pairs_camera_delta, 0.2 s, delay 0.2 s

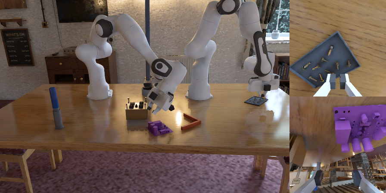R 38 70 1259, -56 83 2, 37 27 -89, 56. L 760 -9 1559, 3 94 34, 99 -9 14, 8. Camera 585, -4 -94 -34

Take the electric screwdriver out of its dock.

R: position x=-94 y=-35 z=-21 rotation rx=+0.6 ry=+6.6 rz=-6.0 | L: position x=+0 y=+0 z=+0 rotation rx=+0.0 ry=+0.0 rz=+0.0 grip=+1
